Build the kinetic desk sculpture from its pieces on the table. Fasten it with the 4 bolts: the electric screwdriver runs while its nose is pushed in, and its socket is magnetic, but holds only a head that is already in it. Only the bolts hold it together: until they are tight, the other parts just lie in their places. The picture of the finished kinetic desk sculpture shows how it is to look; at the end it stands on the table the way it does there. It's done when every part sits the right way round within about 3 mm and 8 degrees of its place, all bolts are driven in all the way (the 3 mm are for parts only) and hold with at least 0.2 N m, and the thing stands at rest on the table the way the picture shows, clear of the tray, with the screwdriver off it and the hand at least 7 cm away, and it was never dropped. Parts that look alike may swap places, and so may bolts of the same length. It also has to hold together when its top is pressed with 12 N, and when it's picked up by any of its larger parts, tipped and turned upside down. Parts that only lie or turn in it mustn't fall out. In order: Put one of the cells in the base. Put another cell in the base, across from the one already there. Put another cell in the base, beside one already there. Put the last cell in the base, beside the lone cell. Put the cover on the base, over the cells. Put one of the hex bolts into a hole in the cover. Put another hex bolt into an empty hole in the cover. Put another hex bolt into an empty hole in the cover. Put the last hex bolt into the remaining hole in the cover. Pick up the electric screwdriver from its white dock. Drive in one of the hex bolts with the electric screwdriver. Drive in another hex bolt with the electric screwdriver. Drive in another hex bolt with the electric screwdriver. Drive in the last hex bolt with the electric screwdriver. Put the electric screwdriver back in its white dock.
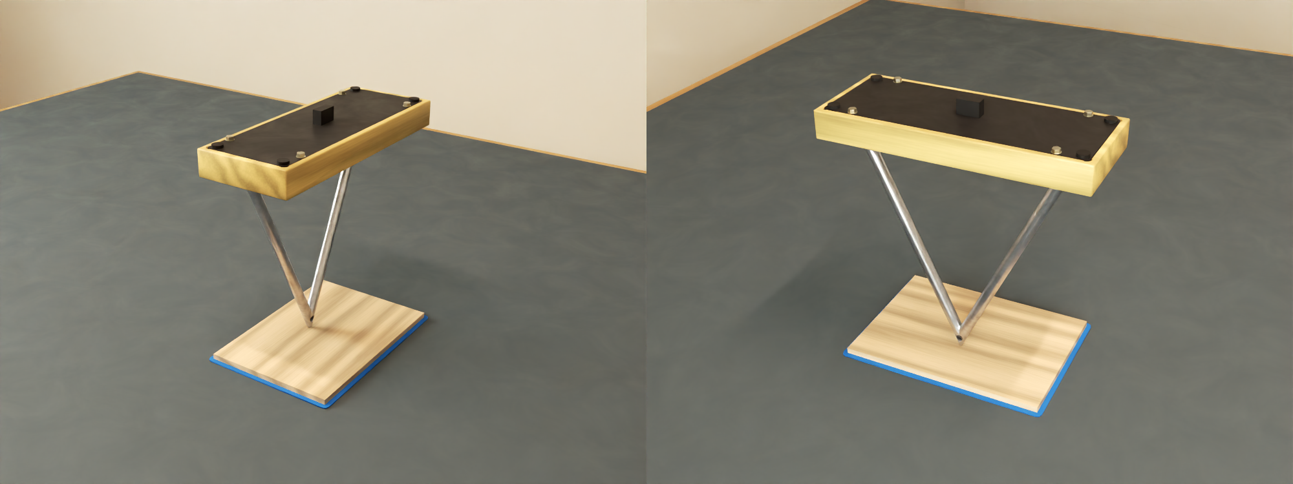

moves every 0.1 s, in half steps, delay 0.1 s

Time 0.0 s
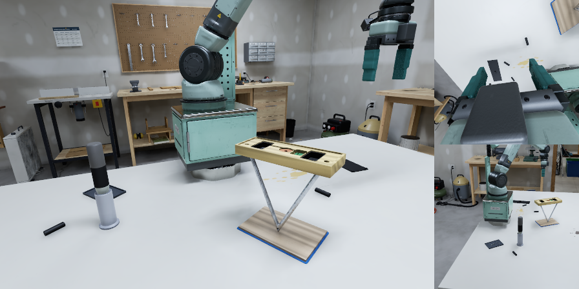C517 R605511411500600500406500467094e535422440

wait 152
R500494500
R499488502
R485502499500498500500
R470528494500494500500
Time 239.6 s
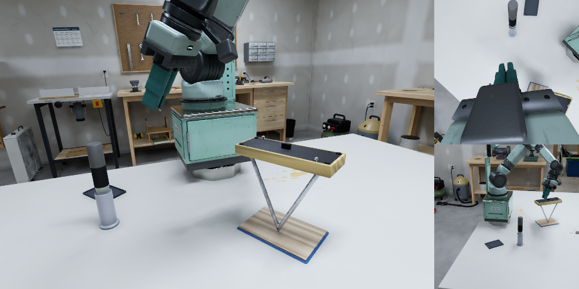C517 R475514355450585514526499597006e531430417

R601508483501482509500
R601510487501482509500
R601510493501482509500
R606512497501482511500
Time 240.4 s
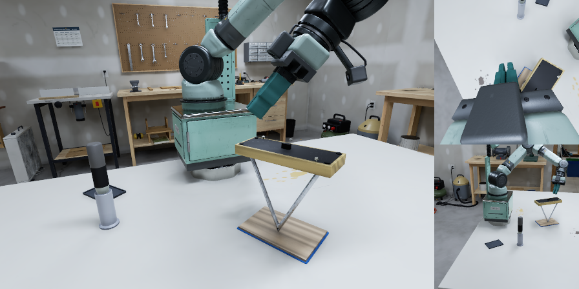C517 R519520353435576499498499600006e553442429

R594524522499482510500
R594530527499482510500
R583534529499482510500
R574538531499484508500
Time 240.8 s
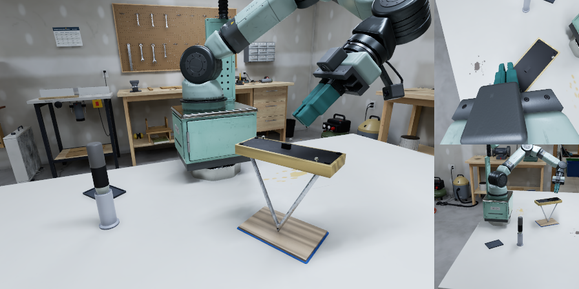C517 R540525359431571489484499599006e561450437

R554540522498488506500
R532536513499490504500
R515526505
R504514501
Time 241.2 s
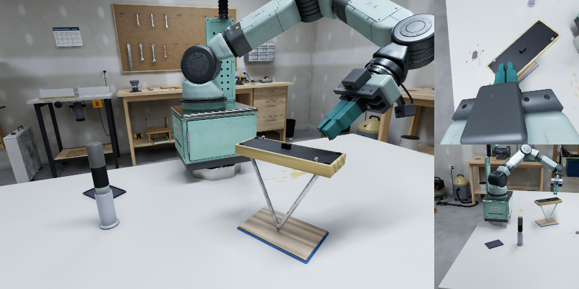C517 R550533363429568482475499597006e566456441

hold
hold
hold
hold
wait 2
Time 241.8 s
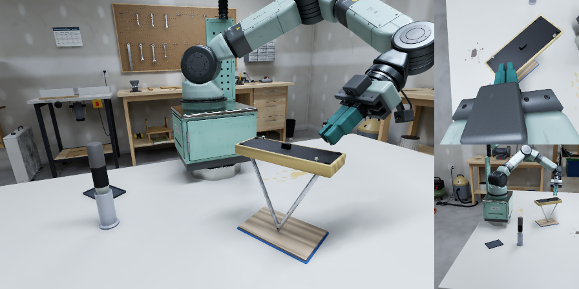C517 R550534363429568482475499597006e566456441

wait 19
R500500500499500502500
R500504500499500504500
R500506500498500506500
R500508500497500508500
R501508503497500508500
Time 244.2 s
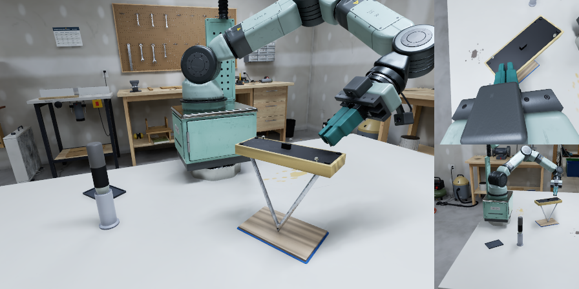C517 R550535363427565481475499597006e567459441

R501508503497500508500
R500508500498500506500
R500506500499500504500
R500504500
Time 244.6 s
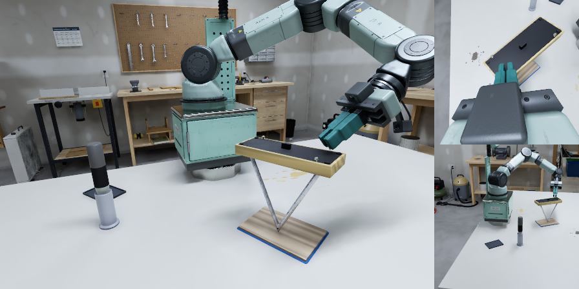C517 R550537363423561480475500597006e569462442

R500502500499500504500
R500502500500500506500
R500502500500500506500
R500500500498500506500
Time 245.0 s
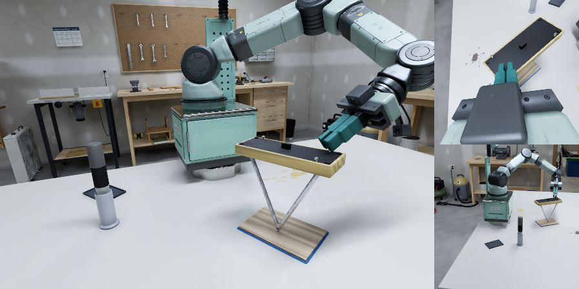C517 R550537363421559480475499597006e570465442

R500500500497500509500
R502500501496500513500
R502500501495500522500
R504500501493500527500
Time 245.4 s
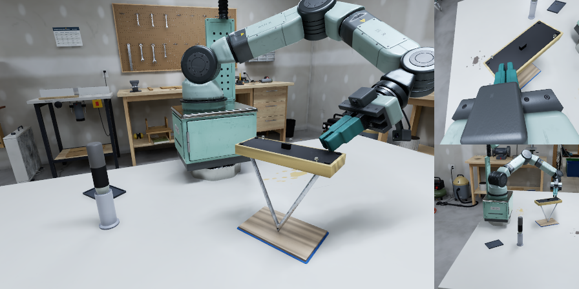C517 R551537363417551479475500597006e572471442

R504500501493500529500
R504498501493500529500
R504500501494500523500
R502500501494500517500
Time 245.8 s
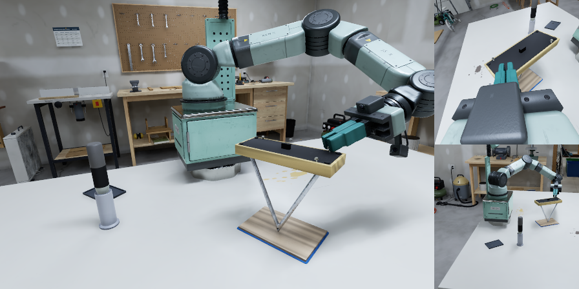C517 R552537363408531477475499597006e575482443

R500502500497500509500
hold
hold
hold
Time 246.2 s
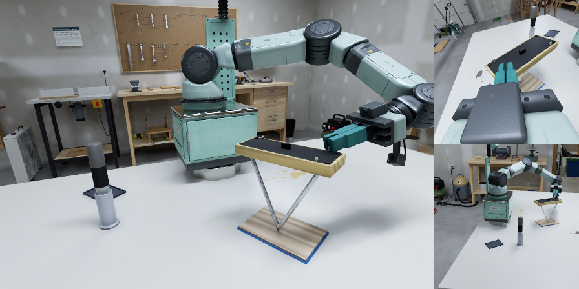C517 R552537364406525476475500597006e575485443

hold
hold
hold
hold
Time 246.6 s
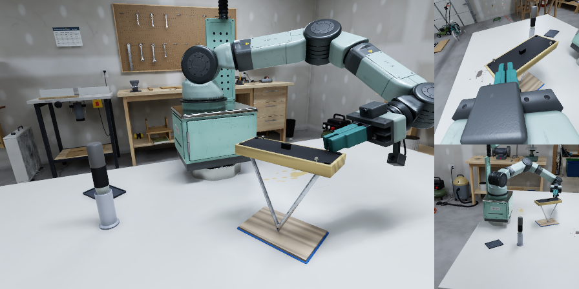C517 R552537364406525476475500597006e575485443

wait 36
R500500500500500500514
R500500500500500500506
hold
hold
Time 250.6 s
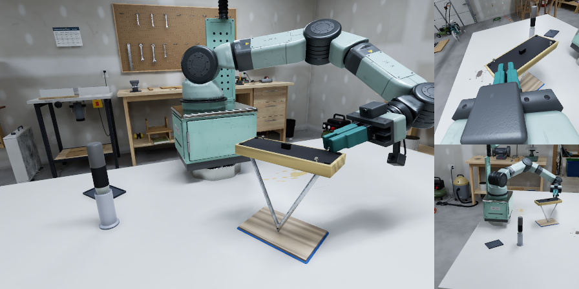C517 R552537364406526476475500597012e575484443

hold
R500492500
R498480499
R488460492501492496500
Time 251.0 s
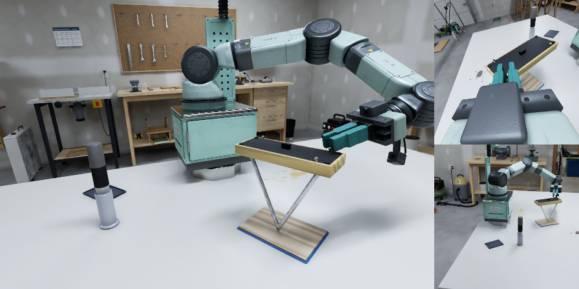C517 R552535363406525476475500597012e575483443

R474442483503484492500
R453438470503480491500
R433444459504478489500
R420454457506476487500
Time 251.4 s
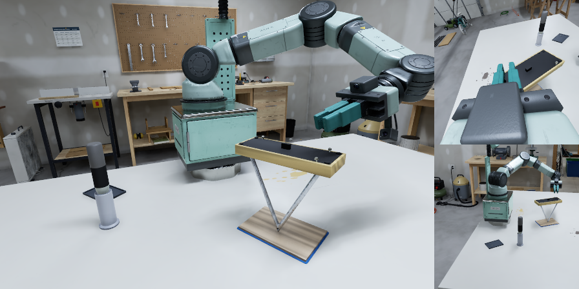C517 R539522356414534462460499592012e572467448

R414464461506474487500
R413472465506476487500
R410474466506476487500
R406476471508476488500
